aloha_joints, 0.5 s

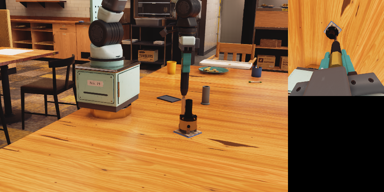R joints 14 19 2 120 -1 41 -35, 387 -117 269, 0 0 -100, 39 -92 0, 30. Camera 705 -1314 498, -36 89 -27, 93 38 1
[0.248, 0.339, 0.030, 2.088, -0.012, 0.718, -0.606, 0.32]

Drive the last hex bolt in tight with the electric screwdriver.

[0.246, 0.350, 0.029, 2.083, -0.013, 0.711, -0.603, 0.00]
